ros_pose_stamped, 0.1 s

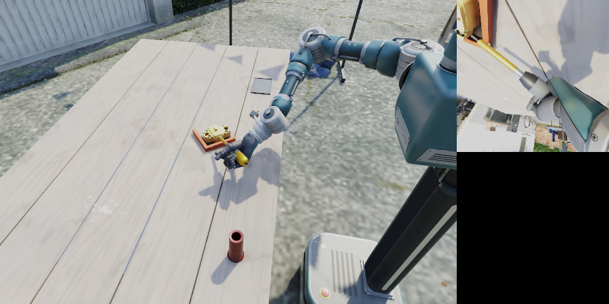R 603 5 864, 86 51 5, -6 19 -98, 0, tips 10 51 119, 19 38 118, 6 39 72, -10 40 71, -22 38 68. Base. Camera 422 677 1538, 15 -71 -69, -98 -20 -1
pose: {position: {x: 0.6026, y: 0.0048, z: 0.8638}, orientation: {x: -0.563, y: 0.400, z: -0.295, w: 0.660}}
gripper: {position: 0.0000}
thumb: {thumb_x: 0.0096, thumb_y: 0.0507, thumb_z: 0.1192}
index: {index_x: 0.0195, index_y: 0.0376, index_z: 0.1177}
middle: {middle_x: 0.0062, middle_y: 0.0393, middle_z: 0.0723}
ring: {ring_x: -0.0100, ring_y: 0.0398, ring_z: 0.0710}
little: {little_x: -0.0224, little_y: 0.0379, little_z: 0.0684}
base: {forward: 0.0000, left: 0.0000, turn_left: 0.000}

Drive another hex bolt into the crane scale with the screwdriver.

pose: {position: {x: 0.6171, y: -0.0052, z: 0.8980}, orientation: {x: -0.501, y: 0.450, z: -0.289, w: 0.680}}
gripper: {position: 0.0003}
thumb: {thumb_x: 0.0183, thumb_y: 0.0724, thumb_z: 0.1082}
index: {index_x: 0.0214, index_y: 0.0269, index_z: 0.1096}
middle: {middle_x: 0.0067, middle_y: 0.0396, middle_z: 0.0687}
ring: {ring_x: -0.0104, ring_y: 0.0401, ring_z: 0.0668}
little: {little_x: -0.0209, little_y: 0.0392, little_z: 0.0597}
